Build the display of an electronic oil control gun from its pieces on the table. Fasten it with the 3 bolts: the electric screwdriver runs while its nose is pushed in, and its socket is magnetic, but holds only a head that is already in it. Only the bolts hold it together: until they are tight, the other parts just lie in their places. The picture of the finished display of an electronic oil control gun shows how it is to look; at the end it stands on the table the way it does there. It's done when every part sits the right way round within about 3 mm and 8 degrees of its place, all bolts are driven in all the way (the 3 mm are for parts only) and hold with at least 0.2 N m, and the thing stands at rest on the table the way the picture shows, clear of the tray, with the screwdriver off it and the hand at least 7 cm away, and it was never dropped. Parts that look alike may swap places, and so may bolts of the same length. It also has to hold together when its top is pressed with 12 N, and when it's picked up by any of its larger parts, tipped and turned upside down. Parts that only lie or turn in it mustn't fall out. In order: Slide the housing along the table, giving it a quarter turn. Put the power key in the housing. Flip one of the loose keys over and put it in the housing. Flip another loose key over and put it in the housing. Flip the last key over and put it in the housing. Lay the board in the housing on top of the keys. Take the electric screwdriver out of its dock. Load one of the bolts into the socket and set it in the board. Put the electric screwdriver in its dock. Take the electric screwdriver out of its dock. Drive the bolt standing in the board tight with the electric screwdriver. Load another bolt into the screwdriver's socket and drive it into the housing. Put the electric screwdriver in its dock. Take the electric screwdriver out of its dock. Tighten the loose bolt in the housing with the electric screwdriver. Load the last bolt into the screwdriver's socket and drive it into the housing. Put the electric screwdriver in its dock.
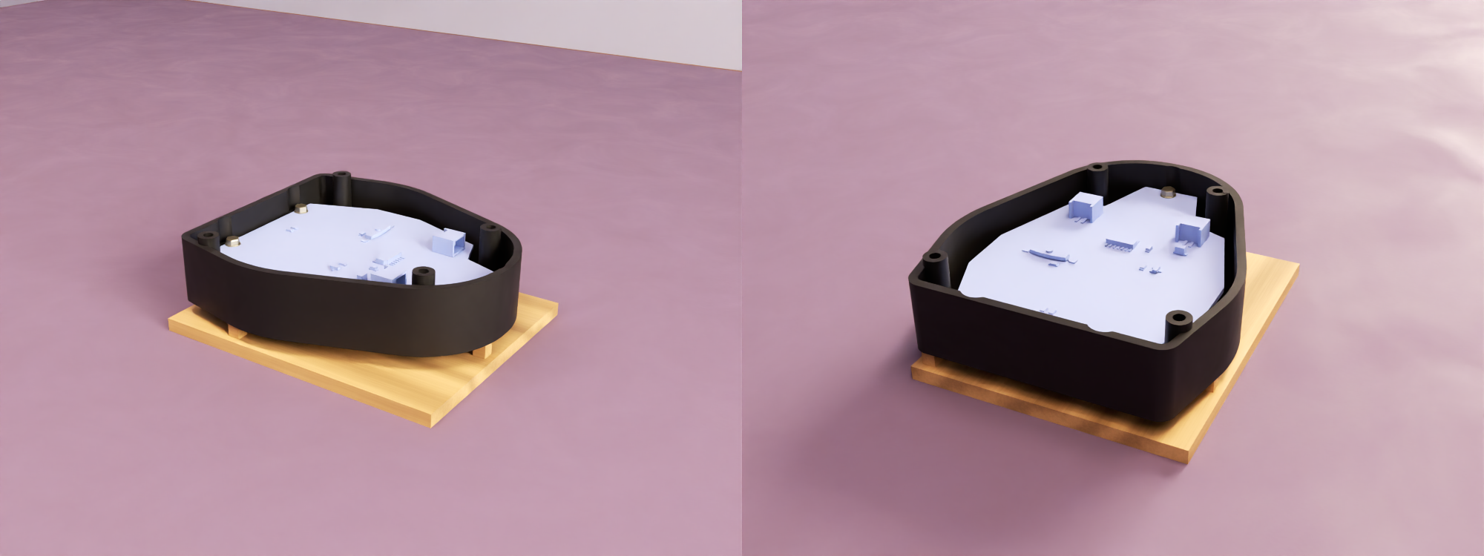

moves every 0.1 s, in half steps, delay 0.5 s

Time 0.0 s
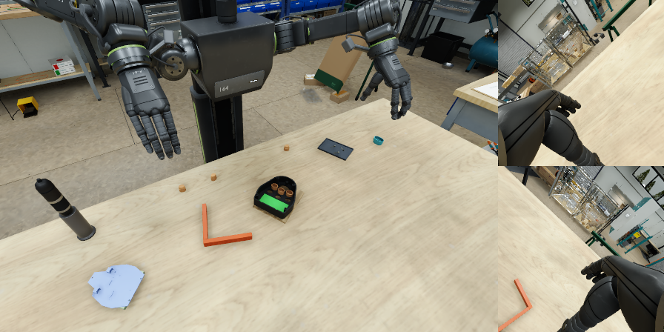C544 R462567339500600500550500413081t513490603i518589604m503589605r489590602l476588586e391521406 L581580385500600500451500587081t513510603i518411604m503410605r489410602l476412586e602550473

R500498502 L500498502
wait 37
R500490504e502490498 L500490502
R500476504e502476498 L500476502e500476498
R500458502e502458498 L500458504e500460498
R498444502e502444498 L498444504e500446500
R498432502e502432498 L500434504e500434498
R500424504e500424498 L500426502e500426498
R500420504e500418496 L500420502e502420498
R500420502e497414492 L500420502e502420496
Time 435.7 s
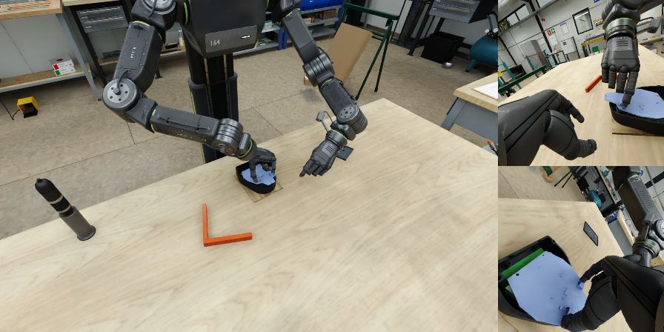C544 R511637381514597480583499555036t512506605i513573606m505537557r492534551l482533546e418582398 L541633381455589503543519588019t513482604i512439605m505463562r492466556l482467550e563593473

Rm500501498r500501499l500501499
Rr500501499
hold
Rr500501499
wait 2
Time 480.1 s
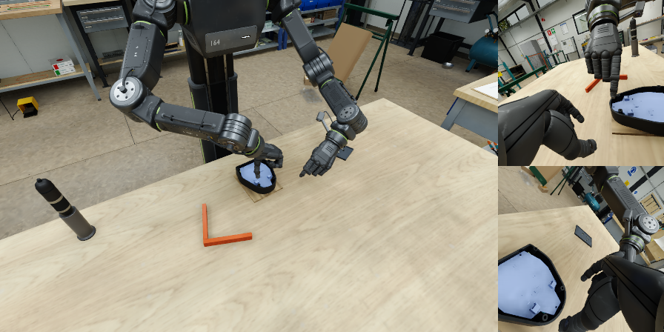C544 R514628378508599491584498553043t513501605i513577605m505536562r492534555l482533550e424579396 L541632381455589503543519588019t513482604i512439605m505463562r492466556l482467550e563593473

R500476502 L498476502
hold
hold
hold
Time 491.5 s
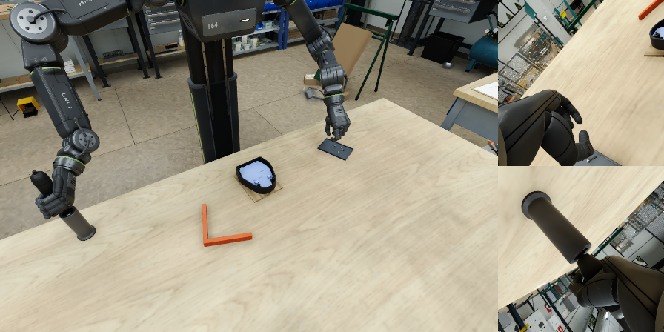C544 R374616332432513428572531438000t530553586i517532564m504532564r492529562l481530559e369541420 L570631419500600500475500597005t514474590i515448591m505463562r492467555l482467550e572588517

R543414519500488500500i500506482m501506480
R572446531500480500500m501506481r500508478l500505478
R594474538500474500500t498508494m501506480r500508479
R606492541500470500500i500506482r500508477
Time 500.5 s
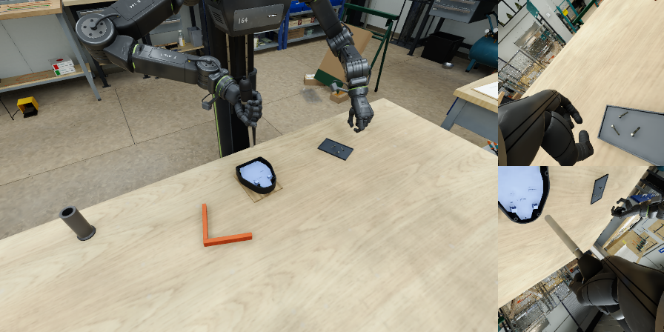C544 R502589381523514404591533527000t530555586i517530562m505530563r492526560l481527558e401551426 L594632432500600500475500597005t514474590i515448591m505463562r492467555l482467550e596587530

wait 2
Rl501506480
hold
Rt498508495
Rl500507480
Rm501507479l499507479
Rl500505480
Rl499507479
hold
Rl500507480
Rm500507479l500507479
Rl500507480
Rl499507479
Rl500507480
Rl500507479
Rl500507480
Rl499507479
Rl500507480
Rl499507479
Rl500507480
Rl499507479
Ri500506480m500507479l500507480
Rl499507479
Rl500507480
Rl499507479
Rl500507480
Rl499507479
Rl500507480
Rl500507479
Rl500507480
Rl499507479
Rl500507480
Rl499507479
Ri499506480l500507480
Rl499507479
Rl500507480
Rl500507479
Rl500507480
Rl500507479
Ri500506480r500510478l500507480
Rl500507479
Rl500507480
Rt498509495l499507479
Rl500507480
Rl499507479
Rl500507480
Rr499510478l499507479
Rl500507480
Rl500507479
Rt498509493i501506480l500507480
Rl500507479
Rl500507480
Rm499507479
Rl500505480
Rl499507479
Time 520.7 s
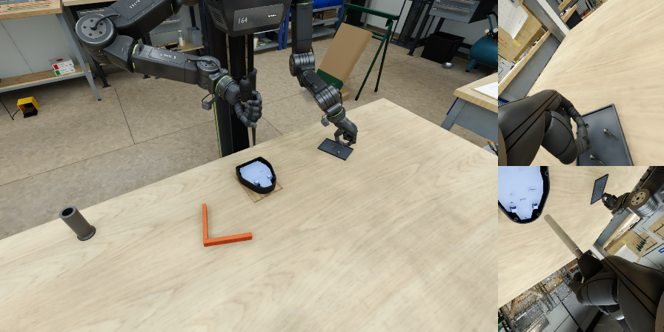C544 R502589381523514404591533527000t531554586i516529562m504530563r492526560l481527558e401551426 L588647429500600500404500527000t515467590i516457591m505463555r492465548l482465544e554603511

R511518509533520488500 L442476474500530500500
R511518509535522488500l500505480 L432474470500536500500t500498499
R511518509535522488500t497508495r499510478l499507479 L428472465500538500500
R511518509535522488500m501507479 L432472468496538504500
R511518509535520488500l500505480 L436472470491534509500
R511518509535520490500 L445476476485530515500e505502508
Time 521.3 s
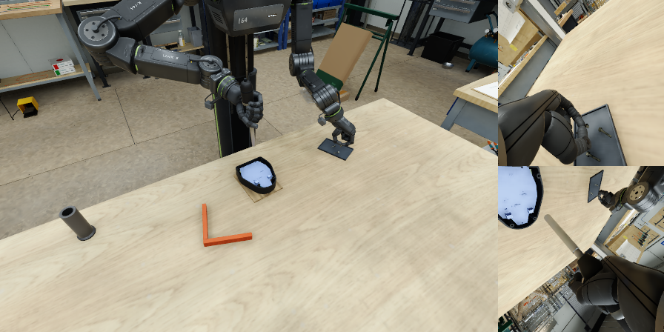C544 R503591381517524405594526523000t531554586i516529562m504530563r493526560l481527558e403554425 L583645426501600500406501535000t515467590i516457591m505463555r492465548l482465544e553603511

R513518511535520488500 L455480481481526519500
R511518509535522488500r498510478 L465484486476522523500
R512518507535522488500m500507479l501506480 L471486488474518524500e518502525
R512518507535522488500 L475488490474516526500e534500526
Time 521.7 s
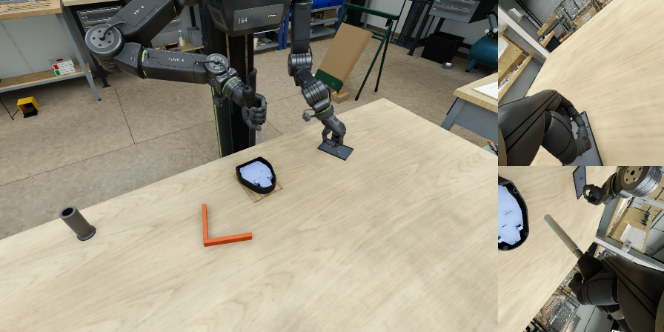C544 R504595382508541409597516516000t531554586i516529562m505530563r493526560l481527558e406557424 L572641421500600500415501553000t515468590i516457591m505463555r492465548l482465544e552603510

R512518507535520488500 L477488490474514526500e546498525
R510518507533520488500 L479490491474514526500e553496523
R510518507533520488500 L480490493474514524500e555494520
R510520507535522488500 L484492495481510519500i501504497
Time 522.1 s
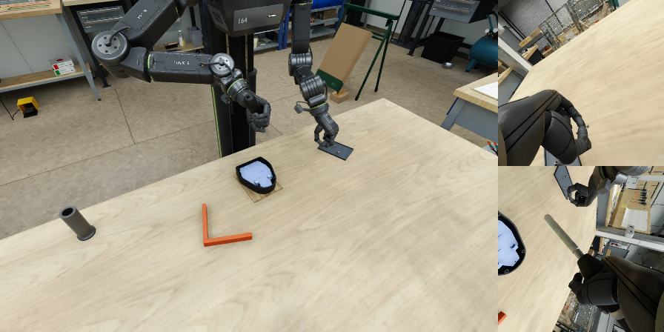C544 R506600384500561421600505504000t531554586i516529562m505530563r492526560l481527558e410561422 L562637416488599488427499568000t515468590i516457591m505463555r492465548l482465544e553603513

R510520507535522488500r499510478
R510520505535522488500m499507479 L498498502496502506500
R510520505533520488500
R510520505533520488500
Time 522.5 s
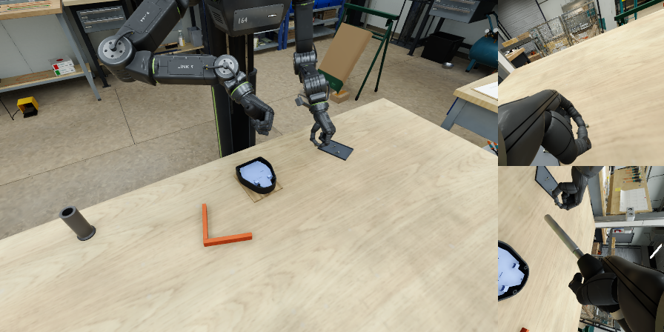C544 R508604385496577436600498492000t531554586i516529562m505530562r492526560l481527558e413564422 L556635413471593476433499575000t515468590i516457591m505463555r492465548l482465544e562603517

R508518507533520488500 L502498502
R508518505535522488500l500505480
R510520505535522488500
R508516505527516492500m500507479
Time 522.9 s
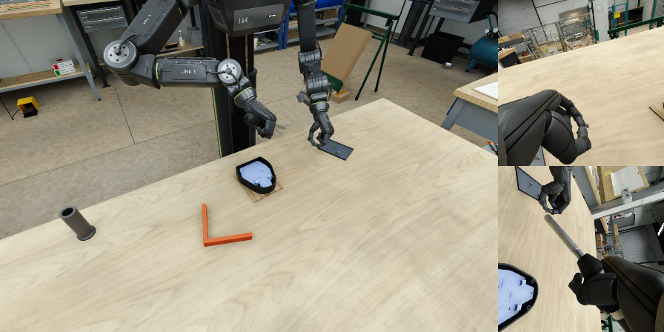C544 R510609386495589455597494477000t531554586i516529562m504530562r492526560l481527558e416566421 L555635412464589471436500577000t515468590i517457591m505463555r492465548l482465544e564603519

Rr500510478
hold
hold
hold
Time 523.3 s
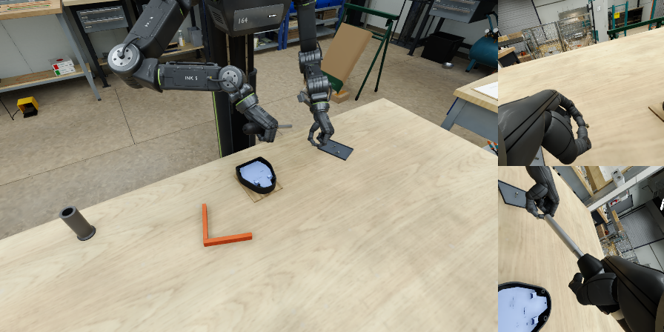C544 R511613387497597475593494464000t531554586i516529562m504530562r492526560l481527558e418569421 L555634412464589471436499577000t515468590i517457591m505463555r492465548l482465544e564603519

hold
Rm501507479
hold
hold
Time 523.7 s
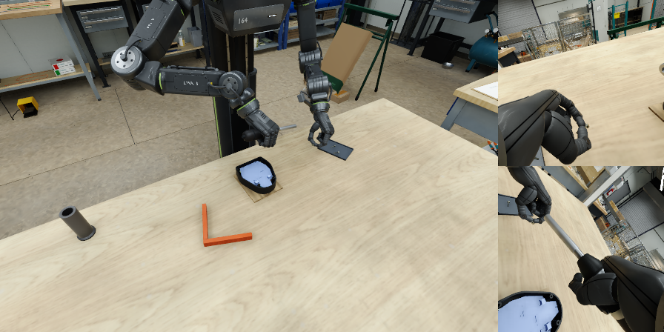C544 R512615387499599484591495458000t531554586i516529562m505530562r493526560l481527558e419569422 L555634412464589471436499577000t515468590i517457591m505463555r492465548l482465544e564603519

Rr499510478
hold
Rl501506480
hold
Rt498508494m500507479
hold
hold
Rt498508495r498510478 Lt501498500
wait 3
R506506502 Lt500495498i500502500
R518524499m499507479
R532546496r499510478 Li500503499
R547566491 Lt500496498
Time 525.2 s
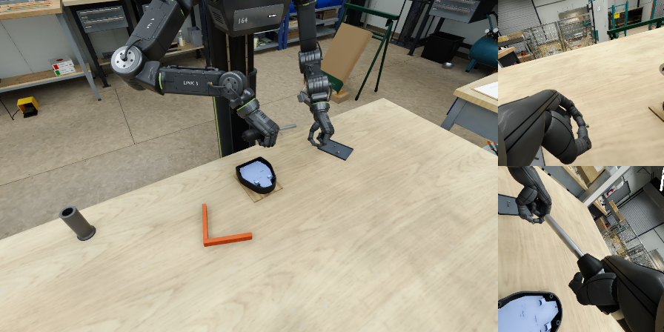C544 R512615387499599484591495458000t531555585i516529562m505530562r492526560l481527558e419569422 L555634412464589471436499577000t515468591i517458591m505463555r492465548l482465544e564603519

R551574491l500505480 Li500504498
R550572495
R544554503r500510478
R535534512m500507479 Lm500499500
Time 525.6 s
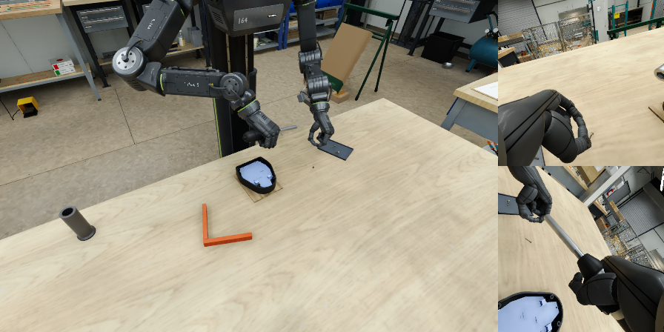C544 R514618387499599484591495458000t531555585i516529562m504530562r492526560l481527558e422572422 L555634412464589471436499577000t515466590i517458591m505463555r492465548l482465544e564603519

R527514516
R513504513
hold
hold
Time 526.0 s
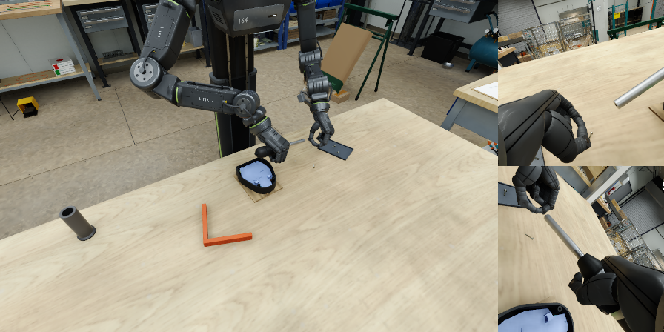C544 R522631385498599484591495458000t531555585i516529562m504530562r492526560l481527558e432579423 L555635412464589471436499577000t515466590i516458591m505463554r492465548l482465544e564603519

Rm501507479
Rl501506480
hold
Rr499510478
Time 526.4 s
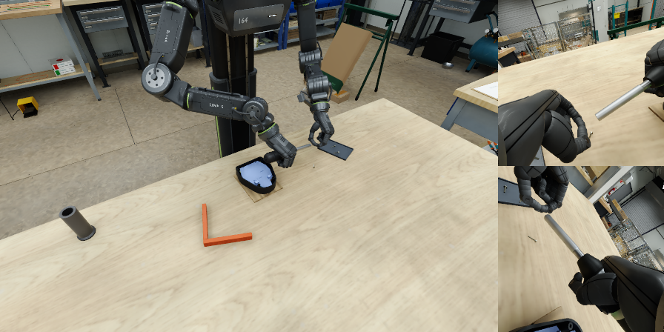C544 R527635387498599484591495458000t531555585i516529562m504529562r493525560l481527558e435582424 L555634412464589471436499577000t515466590i516458591m505462554r492465548l482465544e564603519

hold
hold
Rm500507479
hold
hold
hold
Rr498510478
hold
hold
Rm499507479
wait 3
Rr499510478
Rl500505480
R496492500m500507479 L502500502502502496500i501503498
R489482491r500510478 L506502500507510492500t500500499i500498499m500500502r500501502l500500501e523492487
R479468485496498500500 L512504501509516487500t500505500i499492500m500501506r500501505l501502504
R473454478490494503500 L518504499513522481500t500507501i499490501m500501507r500501504l500501503
R473450476482488507500 L520504501514524477500t500506500i499493501m500501506
R481454481473482510500 L520504499514526477500t500503500r500500502l500500501
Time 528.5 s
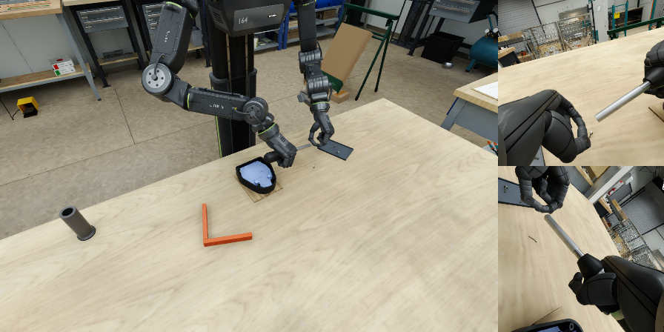C544 R527635387499599484591495458000t531555585i516529562m504529562r492525560l481527558e435582424 L555635412464589471436499577000t515466590i516458591m505462554r492465548l482465544e564603518

R487462485467478514500m501507479l501506480 L520506501514526475500l500500501
R491468489465478514500e491480487 L520506501514526475500r500500502l500500501
R495470490465478514500 L520506501512526475500r500500502l500500501
R495472492467478514500 L520506501510524475500l500501502
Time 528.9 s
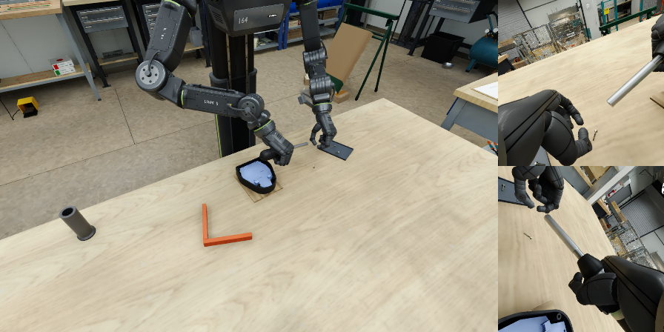C544 R523629384498598480592494461000t531555585i516529562m504529562r493525560l480527558e432579423 L557636412470593480444500583002t515471591i516450591m506463561r492466552l482466547e568601516

R495474492467478514500r499510477 L518506501510524475500
R495474492467476514500 L516504501508522476500
R495474492465476514500m500508479 L512502501505518482500
R495474492465478514500 L506502502
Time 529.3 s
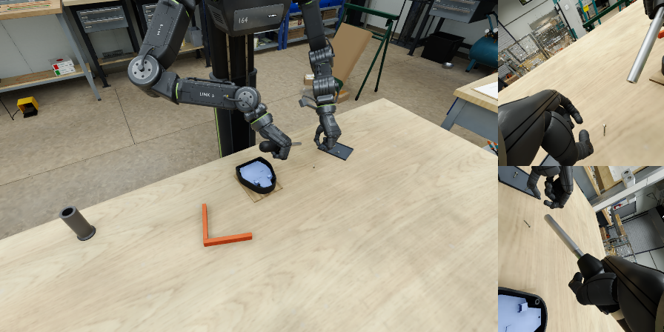C544 R520622379494590458597495476000t531555585i516529562m505529562r493525560l481527558e428574420 L562637412485599493460500592004t514473590i515449591m506464563r492466555l482466548e576598511

R494474494467478514500
R492476493467478514500r498510477
R493476492465476514500 L500498502500500500500
R493476492465476514500
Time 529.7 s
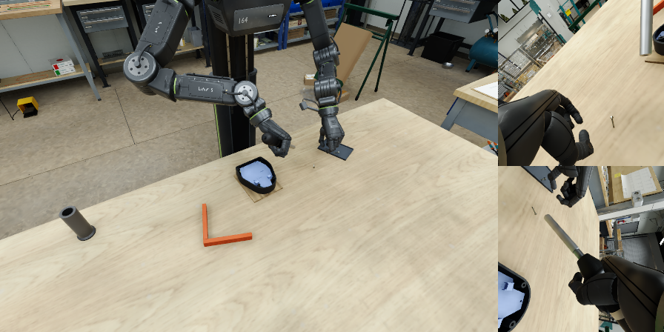C544 R519618376494579439600500491000t531555585i516529562m505529562r493525560l481527558e426572419 L565639412499600499473500596004t515473590i515449591m506464563r492466555l482467550e579596509

R495474492467476514500m499508479
R493474490467478514500
R495476490467478512500
R493476490465478512500t497508495
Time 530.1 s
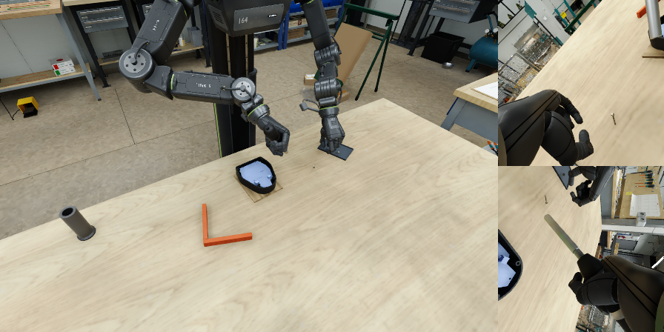C544 R518613374498564423600508504000t531555585i516529562m505529562r492525560l481527558e424569419 L565639412500600500475500597004t515473590i515449591m506464563r492466555l482467550e579595508

R493476490465478514500r499511477
R491476489465476514500
R491476489467476514500m500508479
R493476490467476514500
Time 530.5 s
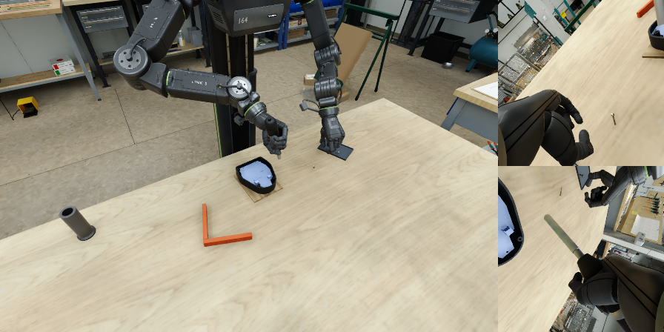C544 R517608371505546411597518515000t531555585i516529562m504529562r492525560l481527558e421567418 L565639412500600500475500597004t515473590i515449591m506464563r492466555l482467550e579595508

R495478492471482512500
R496486496
Rr500511478
R500496502500498500500
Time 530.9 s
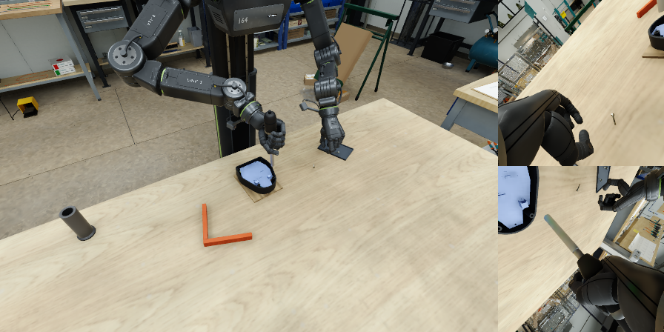C544 R516604369516526405592531524000t531555585i516529562m504529562r492525560l481527558e418564419 L565639412500600500475500597004t515473590i515449591m506464563r492466555l482467550e579595508

hold
hold
R500498502m501508479
hold
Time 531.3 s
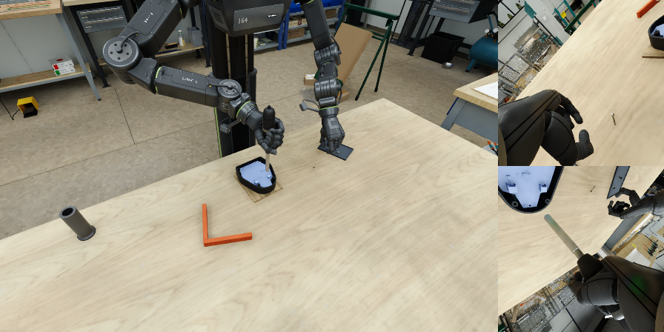C544 R515601367522515404588539526000t531555585i516529562m504529562r493525560l481527558e416563419 L565639412500600500475500597004t515473590i515449591m506464563r492466555l482467550e579595508

Rr499511477
hold
Rm500508479
Rl500505480
hold
Rr498511477
